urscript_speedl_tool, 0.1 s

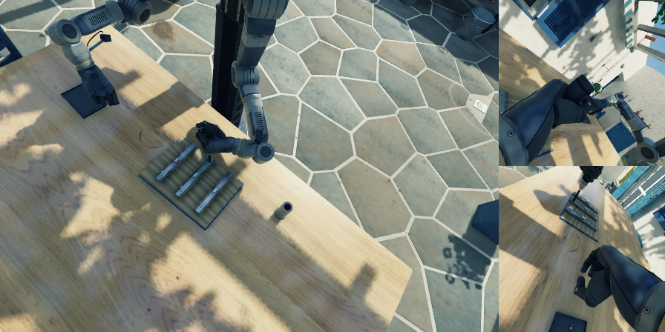R -370 813 608, 0 100 0, 67 0 -74, 2, tips 18 35 107, 18 59 108, 6 44 74, -10 40 66, -21 39 60. L -48 712 476, -70 -5 71, 70 14 70, 0, tips 36 -63 102, 19 -35 71, 6 -34 71, -9 -29 67, -21 -29 65. Base. Camera 907, 15 89 42, 99 -17 0

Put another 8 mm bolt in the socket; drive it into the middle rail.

speedl(in_tool([0.000, 0.000, 0.000, 0.00, 0.00, 0.00]), a=5) # right
rq_move(250) # right
set_thumb([0.000, 0.000, 0.000]) # right
set_index([0.000, 0.000, 0.000]) # right
set_middle([0.000, 0.000, 0.000]) # right
set_ring([0.000, 0.000, 0.000]) # right
set_little([0.000, 0.000, 0.000]) # right
speedl(in_tool([-0.006, -0.001, -0.002, 0.00, 0.00, 0.00]), a=5) # left
rq_move(255) # left
set_thumb([0.000, 0.000, 0.000]) # left
set_index([0.000, 0.000, 0.000]) # left
set_middle([0.000, 0.000, 0.000]) # left
set_ring([0.000, 0.000, 0.000]) # left
set_little([0.000, 0.000, 0.000]) # left
set_base([0.000, 0.000, 0.00])
